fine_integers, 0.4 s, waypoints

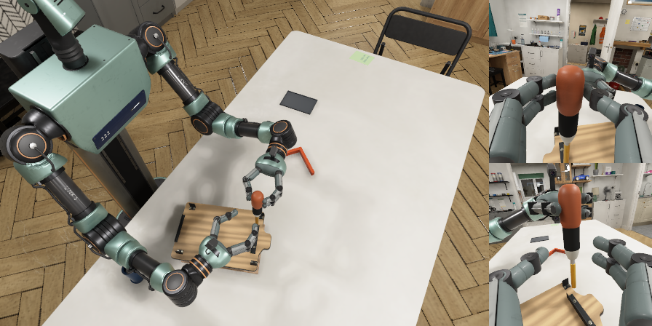R 609 -78 255, 19 98 -3, 98 -19 -2, 55, tips 0 -37 145, 12 36 147, -12 36 146. L 621 -15 303, 16 -99 1, -99 -16 2, 27, tips 0 22 145, 12 -23 146, -12 -23 146. Base. Camera 833 -365 1088, -32 46 -83, 86 51 -5
60866,-7767,25522,-13789,-11217,-13200,5518,0,-3651,14532,1151,3604,14695,-1151,3551,14641,62103,-1524,30314,13322,-11066,13137,2736,0,2174,14481,1152,-2268,14620,-1151,-2276,14597,0,0,0

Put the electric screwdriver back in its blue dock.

60836,-7762,25540,-13786,-11221,-13200,5582,0,-3683,14536,1151,3641,14699,-1151,3588,14645,46865,2626,31442,10289,-12940,10209,1235,0,-1028,12876,1151,531,13515,-1151,524,13397,3,1,2
